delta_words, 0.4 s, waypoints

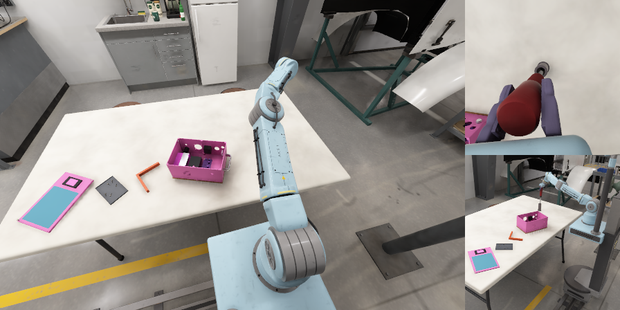R 226 532 864, -7 90 43, 98 -1 18, 35. Base. Camera 1567, 0 78 63, 100 0 0

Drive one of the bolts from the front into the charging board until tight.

R left 1 up 14 tipaway 0 close 34 B500500500
